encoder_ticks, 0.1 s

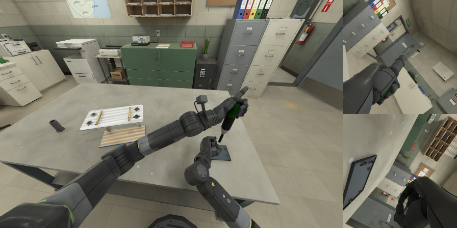R joints 16 13 -48 114 -58 -86 -16, 462 -180 882, 41 -89 -21, 91 42 0, 0, tips 18 42 106, 19 54 107, 6 44 68, -10 41 61, -21 40 55. L joints 55 6 -58 98 37 -19 100, 444 -231 1127, -24 -97 7, -96 23 -13, 0, tips 65 -95 80, 22 -41 77, 5 -39 77, -11 -36 75, -29 -44 76. Torso joints 276. Base. Head 7 38. Camera 105 10 1375, 75 10 -65, 13 -99 -1
2235,2198,1502,3340,1390,1071,1871,0,18,42,106,19,54,107,6,44,68,-10,41,61,-21,40,55,2676,2113,1386,3164,2465,1828,3190,0,65,-95,80,22,-41,77,5,-39,77,-11,-36,75,-29,-44,76,276,0,0,2048,2132,2477

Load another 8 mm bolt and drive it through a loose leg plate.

2234,2198,1502,3339,1390,1071,1871,0,17,42,106,19,53,106,6,44,68,-10,41,61,-21,40,56,2672,2116,1381,3163,2464,1831,3186,1,64,-96,80,22,-42,73,5,-41,71,-11,-36,71,-29,-43,74,277,0,0,2048,2132,2477
